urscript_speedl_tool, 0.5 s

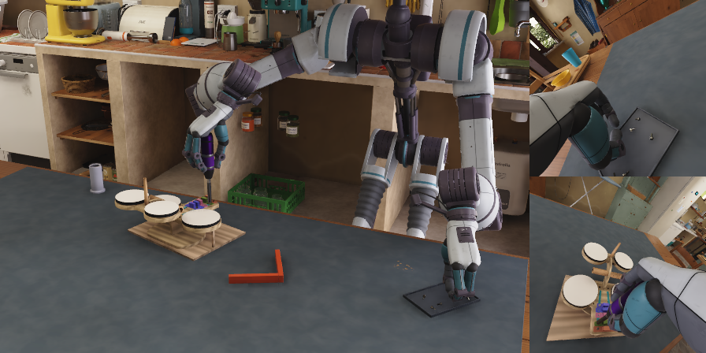R -152 593 1605, 2 100 1, -90 2 -43, 25, tips 22 35 153, 34 79 154, 9 82 154. L 427 758 1198, -3 100 -3, -4 3 100, 0, tips 24 -45 133, 27 -72 135, 8 -54 93. Base. Camera 1547, 0 37 93, 100 0 0

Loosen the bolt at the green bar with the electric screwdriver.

speedl(in_tool([-0.001, -0.001, 0.000, 0.01, -0.02, -0.67]), a=5) # right
rq_move(234) # right
set_thumb([-0.001, -0.002, 0.000]) # right
set_index([0.000, 0.000, 0.000]) # right
set_middle([0.000, 0.000, 0.000]) # right
speedl(in_tool([0.000, 0.000, 0.000, 0.00, 0.00, 0.00]), a=5) # left
rq_move(255) # left
set_thumb([0.000, 0.000, 0.000]) # left
set_index([0.000, 0.000, 0.000]) # left
set_middle([0.000, 0.000, 0.000]) # left
set_base([0.000, 0.000, 0.000])
